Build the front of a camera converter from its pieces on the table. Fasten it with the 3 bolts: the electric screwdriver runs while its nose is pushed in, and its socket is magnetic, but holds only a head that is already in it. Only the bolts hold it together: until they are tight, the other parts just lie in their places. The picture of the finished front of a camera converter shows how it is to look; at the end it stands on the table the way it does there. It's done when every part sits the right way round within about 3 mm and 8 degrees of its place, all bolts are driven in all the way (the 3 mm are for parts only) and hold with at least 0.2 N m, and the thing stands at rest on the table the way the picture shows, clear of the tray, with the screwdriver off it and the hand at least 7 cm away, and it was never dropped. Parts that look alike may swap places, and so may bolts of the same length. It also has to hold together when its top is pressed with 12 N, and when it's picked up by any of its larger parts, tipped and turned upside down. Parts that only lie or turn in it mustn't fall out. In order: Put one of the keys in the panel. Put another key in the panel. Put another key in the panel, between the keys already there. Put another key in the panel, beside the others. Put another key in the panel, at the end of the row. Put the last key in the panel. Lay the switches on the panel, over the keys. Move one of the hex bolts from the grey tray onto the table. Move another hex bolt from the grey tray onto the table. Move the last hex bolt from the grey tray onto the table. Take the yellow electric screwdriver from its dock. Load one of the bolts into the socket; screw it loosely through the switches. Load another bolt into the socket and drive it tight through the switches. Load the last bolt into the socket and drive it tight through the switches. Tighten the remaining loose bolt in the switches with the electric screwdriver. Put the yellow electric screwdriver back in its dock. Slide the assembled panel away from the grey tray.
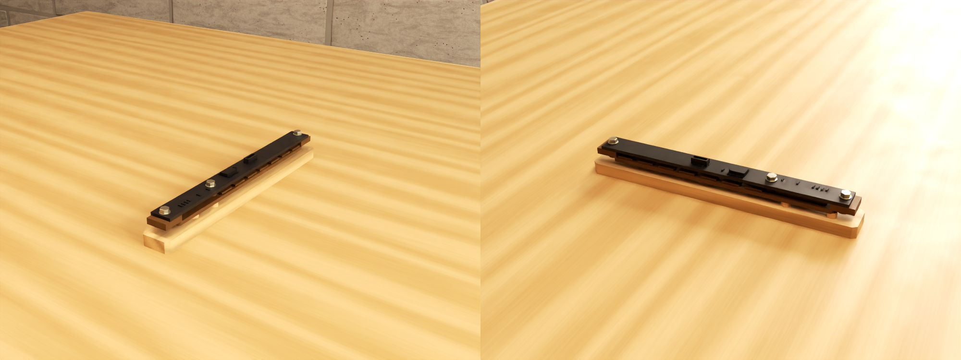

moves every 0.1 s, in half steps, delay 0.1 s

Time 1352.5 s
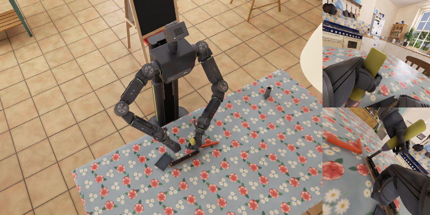C553 R499927476513599494590486458000t514534590i516542591m505538553r491536547l481535543e412850513 L519900466422550463463510592000t515461599i518457606m504467600r490462603l478457591e578874571

L484508495505500484500
L496498500
R502498504 L504492502
L506490504
hold
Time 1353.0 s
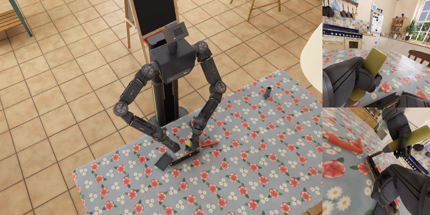C553 R498927477513599494590486458000t514534590i516542591m505538553r491536547l481535543e411850513 L515902465428560465463510593000t515461599i518457606m504467600r490462603l478457591e575872568

hold
hold
hold
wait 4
L500496502500500500500
hold
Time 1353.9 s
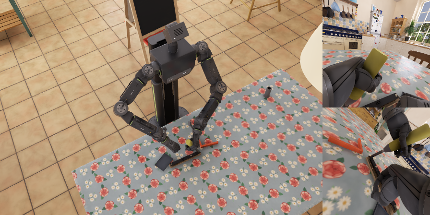C553 R498927477513599494590486458000t514534590i516542591m505538553r491536547l481535543e411850513 L515902465428560465464511593000t515460599i518457606m504467600r490462603l478456591e575872568

hold
hold
hold
hold
hold
hold
hold
hold
hold
hold
hold
hold
Lt503477486
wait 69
Lt504477486
hold
hold
hold
hold
hold
hold
hold
hold
hold
hold
hold
hold
hold
hold
hold
hold
hold
hold
hold
hold
hold
hold
hold
hold
hold
hold
hold
hold
hold
hold
hold
hold
hold
hold
hold
hold
hold
hold
hold
hold
hold
hold
hold
hold
hold
hold
hold
R500496502 L500494504
R498484498500502500500 L496480502
R496470492500504500500i501496497 L494462504
